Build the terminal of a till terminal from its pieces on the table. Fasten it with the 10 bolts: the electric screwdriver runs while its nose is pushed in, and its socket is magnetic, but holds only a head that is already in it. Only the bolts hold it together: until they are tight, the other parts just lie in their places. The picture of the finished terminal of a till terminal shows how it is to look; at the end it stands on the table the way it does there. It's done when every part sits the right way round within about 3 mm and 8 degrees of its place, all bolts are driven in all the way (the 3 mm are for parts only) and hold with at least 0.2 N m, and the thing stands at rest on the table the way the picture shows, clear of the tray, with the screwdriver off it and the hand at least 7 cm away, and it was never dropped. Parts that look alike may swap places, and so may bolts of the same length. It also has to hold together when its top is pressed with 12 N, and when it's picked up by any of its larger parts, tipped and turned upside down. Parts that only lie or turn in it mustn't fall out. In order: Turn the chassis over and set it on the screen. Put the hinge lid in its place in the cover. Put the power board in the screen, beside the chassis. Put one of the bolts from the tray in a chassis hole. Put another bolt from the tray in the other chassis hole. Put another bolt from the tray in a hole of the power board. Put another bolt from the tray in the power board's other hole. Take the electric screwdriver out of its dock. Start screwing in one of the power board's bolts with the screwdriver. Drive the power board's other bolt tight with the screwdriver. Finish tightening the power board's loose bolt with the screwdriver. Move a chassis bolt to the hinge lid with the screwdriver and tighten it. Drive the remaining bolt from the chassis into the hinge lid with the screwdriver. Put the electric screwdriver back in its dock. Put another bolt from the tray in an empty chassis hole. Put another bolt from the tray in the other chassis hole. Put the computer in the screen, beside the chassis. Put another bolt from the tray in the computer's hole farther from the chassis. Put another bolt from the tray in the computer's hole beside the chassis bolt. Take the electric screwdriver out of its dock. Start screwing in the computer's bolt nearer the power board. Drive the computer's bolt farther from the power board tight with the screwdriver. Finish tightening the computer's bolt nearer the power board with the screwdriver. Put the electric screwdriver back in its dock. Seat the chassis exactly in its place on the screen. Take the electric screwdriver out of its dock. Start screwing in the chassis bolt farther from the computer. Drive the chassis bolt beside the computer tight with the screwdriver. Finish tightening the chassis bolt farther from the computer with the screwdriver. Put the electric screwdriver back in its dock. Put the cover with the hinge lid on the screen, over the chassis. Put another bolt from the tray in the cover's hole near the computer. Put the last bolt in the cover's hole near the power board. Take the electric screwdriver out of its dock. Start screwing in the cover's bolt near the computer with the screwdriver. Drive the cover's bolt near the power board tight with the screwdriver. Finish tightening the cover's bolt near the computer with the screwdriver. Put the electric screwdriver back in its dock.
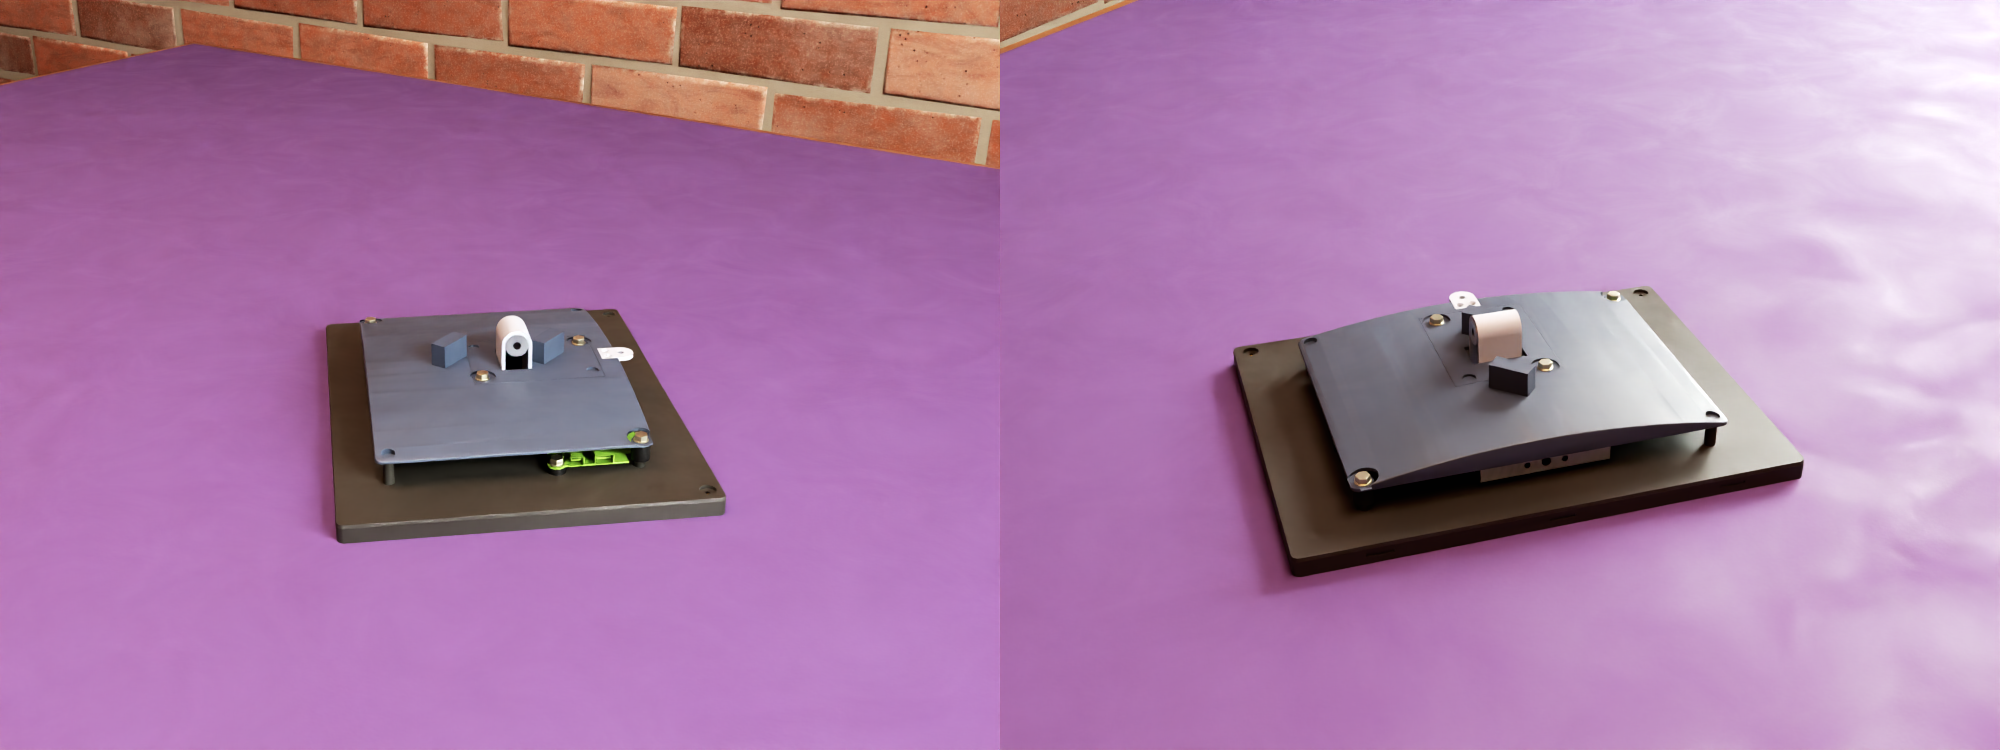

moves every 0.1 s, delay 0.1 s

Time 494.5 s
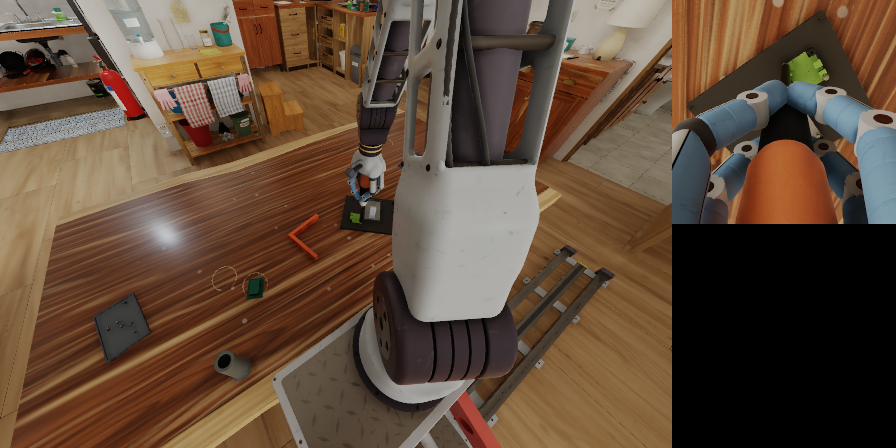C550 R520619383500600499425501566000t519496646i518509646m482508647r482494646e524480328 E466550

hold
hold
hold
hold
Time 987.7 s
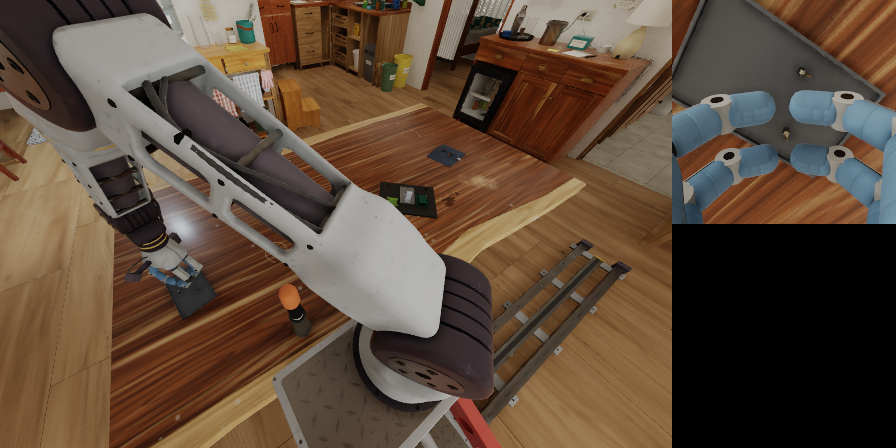C550 R390649325498599488402501521008t519488631i518511631m482511631r482488630e446513309 E466550

hold
hold
hold
hold
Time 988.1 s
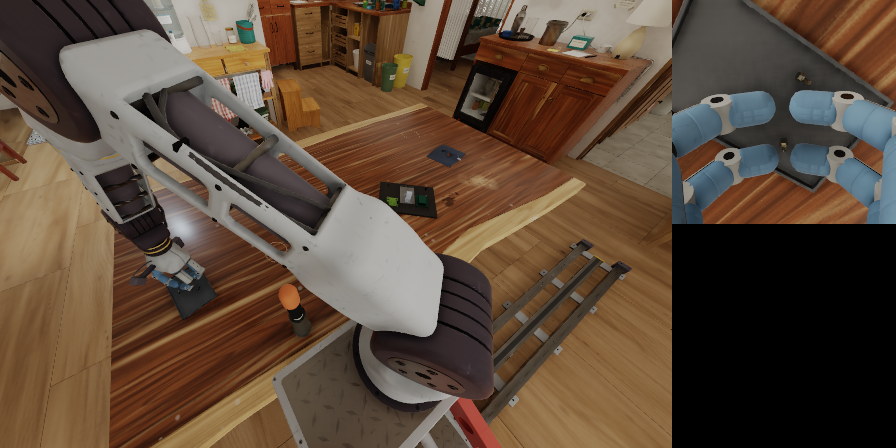C550 R390650325497599488402500521008t519488631i518511631m482511631r482488630e446514310 E466550

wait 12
R500500501
hold
R500500501
hold
hold
hold
hold
R501501501
R501503501
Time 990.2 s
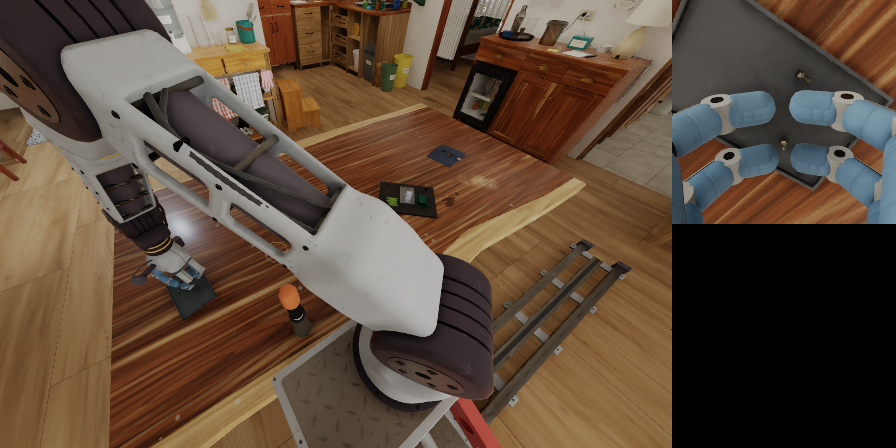C550 R390650325497599488402500521008t519488631i518511631m482511631r482488630e446514310 E466550

R500506501
R499507500
R500507500
R500505500
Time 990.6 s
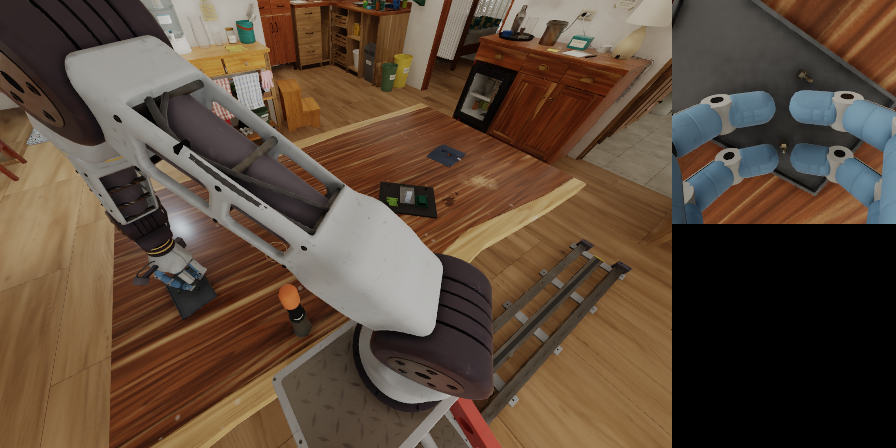C550 R390653325497599488402500521008t519488631i518511631m482511631r482488630e445516310 E466550

R500503500
hold
hold
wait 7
R500500500499501499500
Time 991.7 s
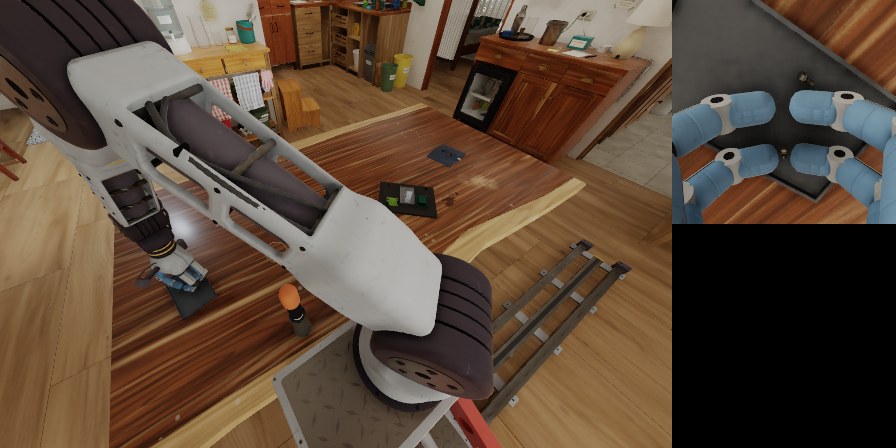C550 R390654325497599488402500521008t519488631i518511631m482511631r482488630e444516311 E466550

R500500500498502498500
hold
hold
hold
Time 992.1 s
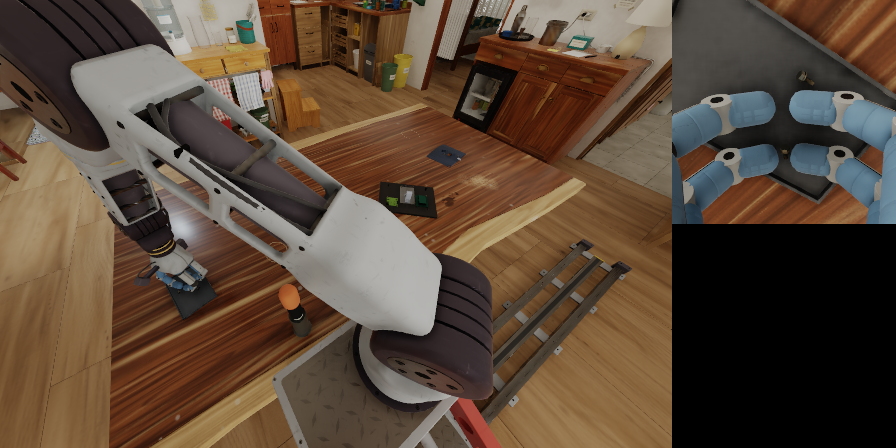C550 R390654325499599486403502523008t519488631i518511631m482511631r482488630e444517311 E466550

hold
hold
hold
R500501500
R500502500
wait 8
R500501500
R500502500
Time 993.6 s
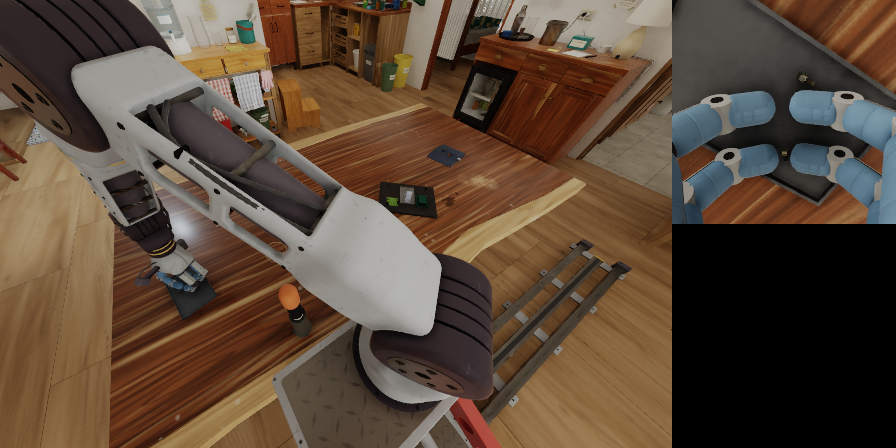C550 R390654325499599486403502523008t519488631i518511631m482511631r482488630e444517311 E466550

hold
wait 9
Rt500502500i500498500m500498500r500502500
Rt500505500i500495500m500495500r500505500
Rt500505500m500495500
